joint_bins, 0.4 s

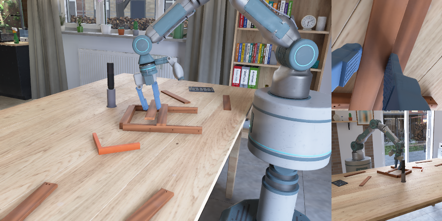R joints -30 47 86 2 61 -82, 519 290 64, -23 -8 -97, -91 -34 24, 34. Torso joints 117. Base. Camera 69 1265 405, 37 -87 -32, -92 -40 3

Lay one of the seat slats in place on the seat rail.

128 129 129 128 125 127 1 128 128 128 128
